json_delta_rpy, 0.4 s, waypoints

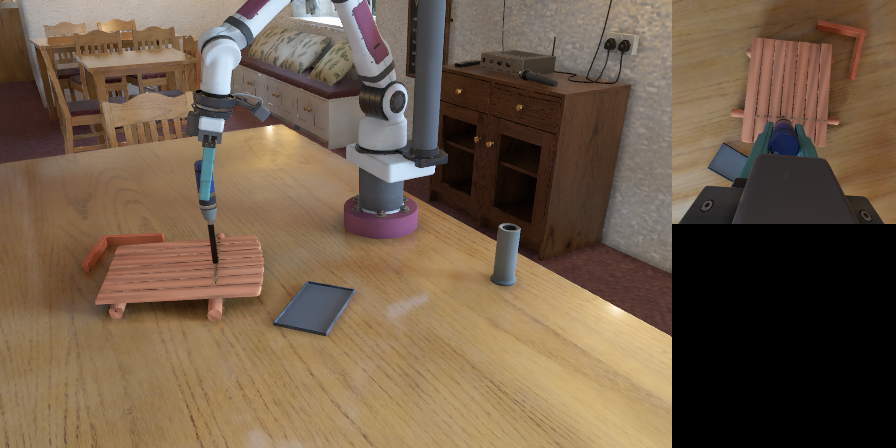R 416 69 187, 18 -8 -98, -34 -94 1, 30. Camera 664 1038 550, -43 -81 -41, -88 47 -1

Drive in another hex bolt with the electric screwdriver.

{"arm": {"position": {"x": 0.0, "y": 0.0, "z": -6.0}, "rotation": {"roll": 0.1, "pitch": -0.1, "yaw": -0.1}, "grip": 0.26}}
